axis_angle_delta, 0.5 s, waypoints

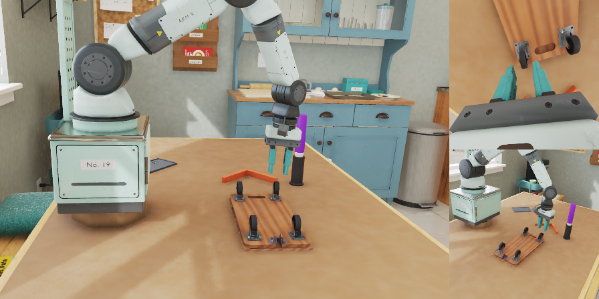R 465 52 102, -6 0 -100, -99 14 6, 32. Camera 144 -1026 453, 14 95 -26, 99 -14 4

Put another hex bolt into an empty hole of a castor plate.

position: 0.0 -0.1 -4.0; rotation: 0.42 0.56 0.71 0.7
